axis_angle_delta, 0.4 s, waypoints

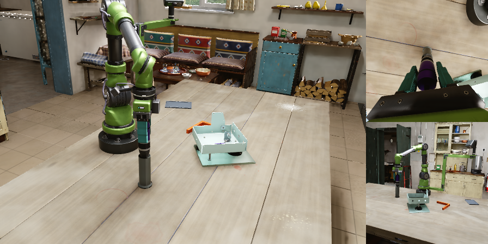R 239 -194 947, 0 -1 -100, -37 93 -1, 48. Camera 668 -895 1361, -36 84 -41, 91 41 4

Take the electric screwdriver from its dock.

position: 0.0 0.0 -1.3; rotation: -0.77 -0.46 -0.44 0.2; gripper: 0.8
